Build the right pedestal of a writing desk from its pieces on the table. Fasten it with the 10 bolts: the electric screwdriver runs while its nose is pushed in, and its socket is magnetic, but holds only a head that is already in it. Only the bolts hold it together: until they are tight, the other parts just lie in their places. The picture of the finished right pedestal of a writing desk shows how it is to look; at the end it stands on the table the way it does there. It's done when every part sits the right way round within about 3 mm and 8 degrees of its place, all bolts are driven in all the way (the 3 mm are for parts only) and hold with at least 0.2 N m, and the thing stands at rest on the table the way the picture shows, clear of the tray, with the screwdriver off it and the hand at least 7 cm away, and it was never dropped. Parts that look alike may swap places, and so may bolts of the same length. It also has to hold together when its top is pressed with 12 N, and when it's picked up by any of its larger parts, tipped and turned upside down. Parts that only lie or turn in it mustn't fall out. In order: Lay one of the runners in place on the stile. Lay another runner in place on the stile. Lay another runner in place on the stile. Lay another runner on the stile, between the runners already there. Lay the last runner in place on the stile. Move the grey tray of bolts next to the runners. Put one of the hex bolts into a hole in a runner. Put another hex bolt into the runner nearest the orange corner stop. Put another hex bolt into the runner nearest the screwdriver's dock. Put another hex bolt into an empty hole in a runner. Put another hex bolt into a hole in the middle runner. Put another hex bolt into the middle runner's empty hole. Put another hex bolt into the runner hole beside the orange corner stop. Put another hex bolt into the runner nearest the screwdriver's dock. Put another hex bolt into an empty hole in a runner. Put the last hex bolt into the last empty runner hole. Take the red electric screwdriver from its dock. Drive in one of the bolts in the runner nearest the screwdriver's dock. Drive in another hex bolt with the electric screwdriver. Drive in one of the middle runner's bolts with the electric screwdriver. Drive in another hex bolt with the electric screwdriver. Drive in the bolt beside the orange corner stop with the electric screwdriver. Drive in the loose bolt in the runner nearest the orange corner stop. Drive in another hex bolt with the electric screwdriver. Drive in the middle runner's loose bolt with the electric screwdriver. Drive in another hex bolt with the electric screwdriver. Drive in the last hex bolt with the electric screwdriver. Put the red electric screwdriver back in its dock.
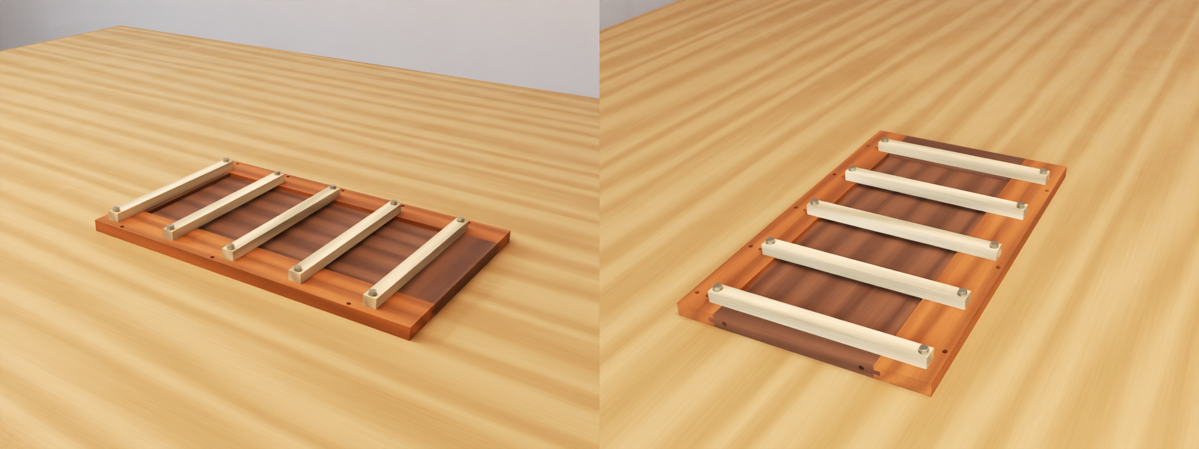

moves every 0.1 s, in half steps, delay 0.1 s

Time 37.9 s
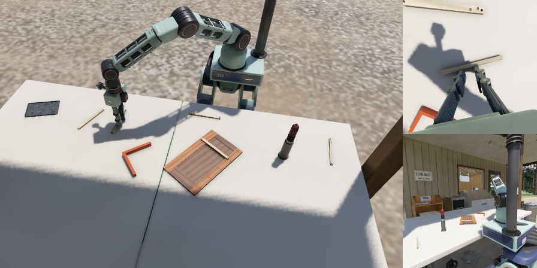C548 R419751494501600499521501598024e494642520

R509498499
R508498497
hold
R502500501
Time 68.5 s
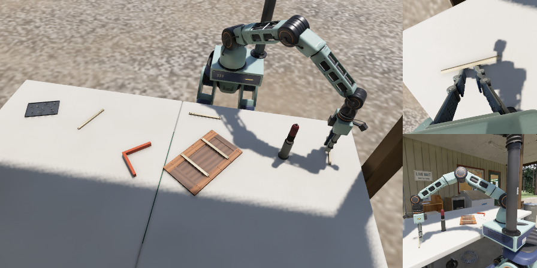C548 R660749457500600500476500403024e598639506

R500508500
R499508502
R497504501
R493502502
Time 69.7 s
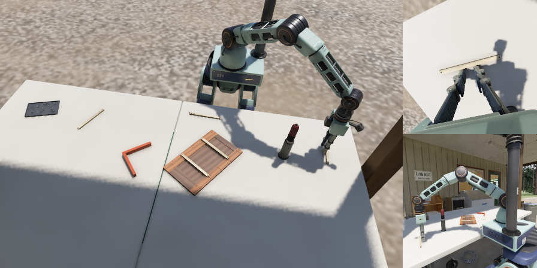C548 R656751458500600500476500403024e596637506

hold
hold
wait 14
R501496498500502500500
R503494499500512500500
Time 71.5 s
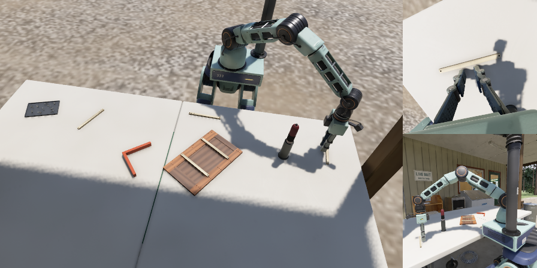C548 R656751458499600500476500403024e595637506

R504492500500530500500
R505494498500546500500
R506496496500562500500
R508498497500572500500
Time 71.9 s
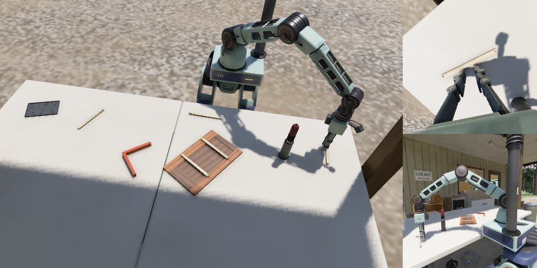C548 R656749457500600501451500413024e597637507

R510500497500574500500
R508500497500574500500
R508502497500574500500
R508502497500574500500
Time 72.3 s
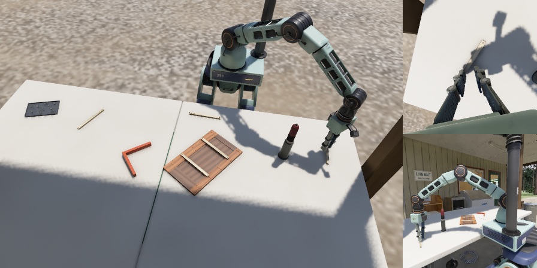C548 R657749457500600501412501452024e601637510

R508500497500574500500
R508500497500570500500
R506504496500562500500
R505508498499550502500
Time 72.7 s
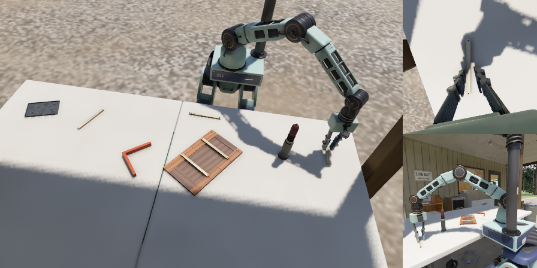C548 R658749456501600501400501503024e605638512

R503512499499532502500
R502514501500514500500
R498514499
R500508500
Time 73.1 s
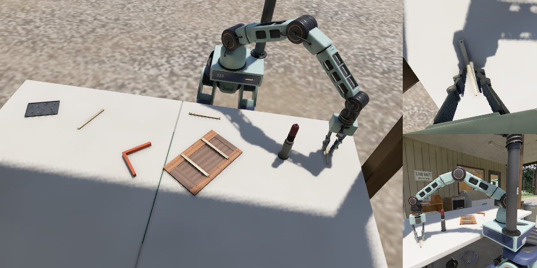C548 R659752456500600501403500524024e607640513

R500504500
hold
hold
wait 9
R500500500500502500476
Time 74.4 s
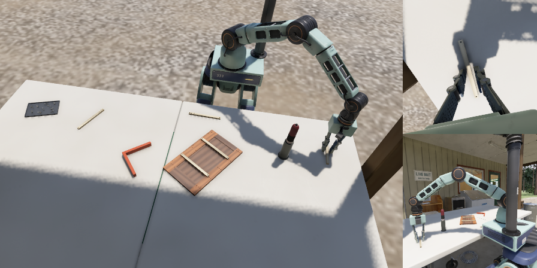C548 R659753456501600501403500523024e608641513

hold
hold
hold
hold
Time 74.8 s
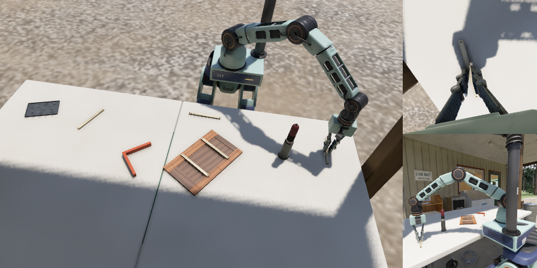C548 R659753456501600501403500524010e608641513

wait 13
R500498500
R500492500
R500482500
R497472501
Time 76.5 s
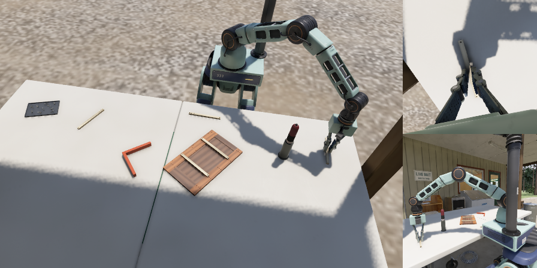C548 R659752456501600501403500524010e607640513

R489466506500496500500
R476464517500492500500
R459472529500490500500
R439486541500484500500
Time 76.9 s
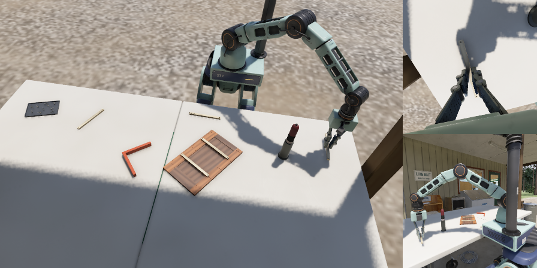C548 R656745458501600501402501521010e605634515

R427496551502480501500
R422498558502478501500
R421496560502478501500
R419496559501478503500
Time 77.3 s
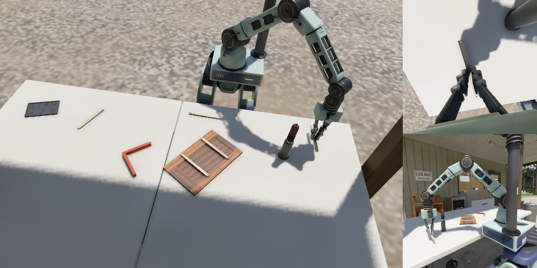C548 R641743468501600500400501507010e595621521

R417498554501478503500
R414498544502476501500
R408498533502476501500
R401498522502476501500
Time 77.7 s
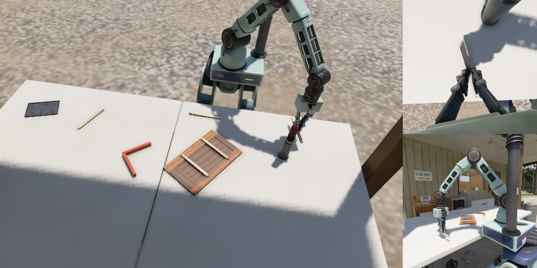C548 R623743479501600500401501490010e584611528

R399500512502474501500
R398502503502474501500
R399504495501474503500
R400504487499474502500
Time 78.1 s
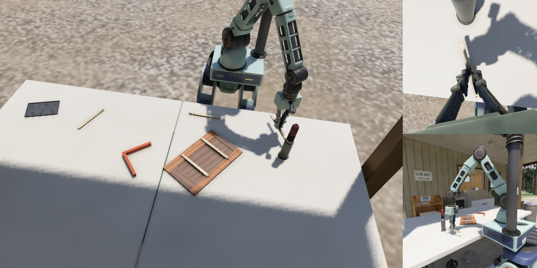C548 R602743482501600501404501471010e572606531

R401500479499476502500
R402498471501476503500
R403498467500476500500
R402498466500476500500
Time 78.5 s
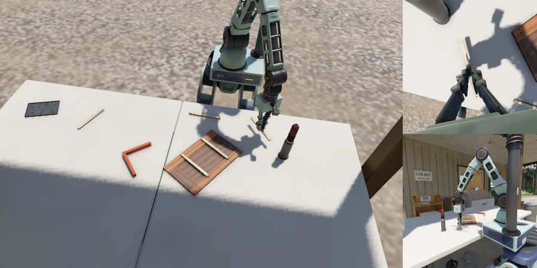C548 R581743478500600501411501454010e562605530

R405498469499476502500
R405500469499476502500
R405502468499476502500
R409502469499478502500
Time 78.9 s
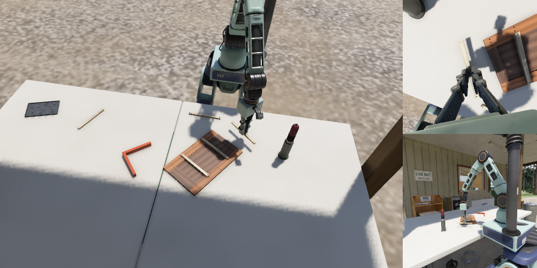C548 R560743470500600501421501438010e552606528

R422506474499480502500
R440514483500486500500
R462520492500492500500
R482522495499496502500
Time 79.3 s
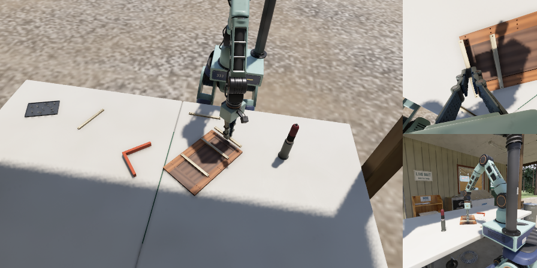C548 R543745465500600501431501428010e543609524

R494520500
R500514500
R500508500
hold
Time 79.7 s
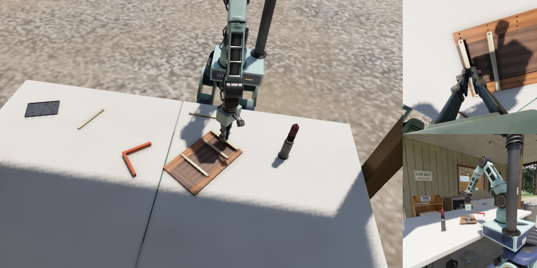C548 R541749464500600501432500426010e542611521

hold
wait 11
R501504498
R501506498
R500506500
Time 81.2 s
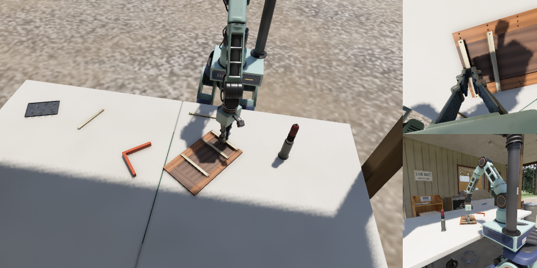C548 R541749464499600501432500427010e542611521

hold
R500502500
hold
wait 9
R500502500498500499514
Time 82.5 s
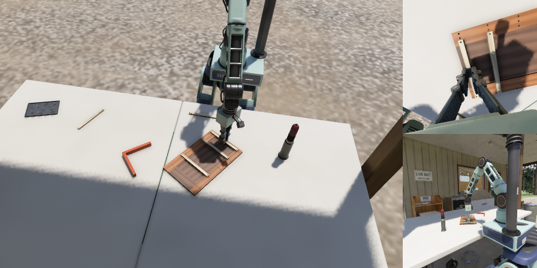C548 R541750464499600501432500427010e542611520

R500502500498500499508
hold
hold
hold
